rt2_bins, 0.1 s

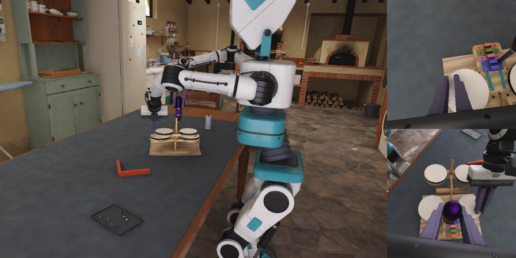R 483 -149 987, -12 59 -80, 98 21 1, 35. L 586 -72 854, 19 -46 -87, -92 -39 0, 12. Base. Camera -5 1240 1311, 27 -92 -29, -96 -29 4

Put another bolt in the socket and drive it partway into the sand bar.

0 128 128 129 128 128 128 205 128 128 128 128 128 128 231 128 128 128
